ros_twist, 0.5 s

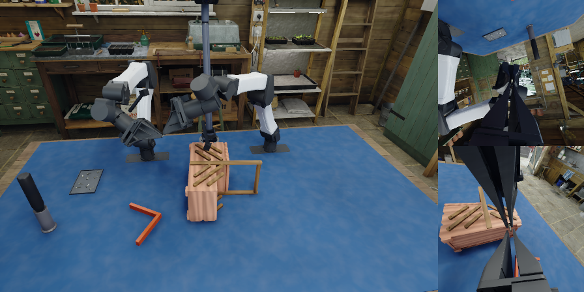R 338 -207 285, 51 73 -45, 84 -33 43, 9. L 342 -183 296, -16 -91 -37, 85 -32 42, 6. Camera 1113 -134 744, -82 14 -55, 15 99 2

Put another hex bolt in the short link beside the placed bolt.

right_twist: {linear: {x: -0.008, y: -0.062, z: -0.003}, angular: {x: -0.01, y: 0.06, z: -0.10}}
right_gripper: {position: 0.012}
left_twist: {linear: {x: 0.037, y: 0.028, z: -0.010}, angular: {x: 0.08, y: 0.09, z: 0.19}}
left_gripper: {position: 0.000}
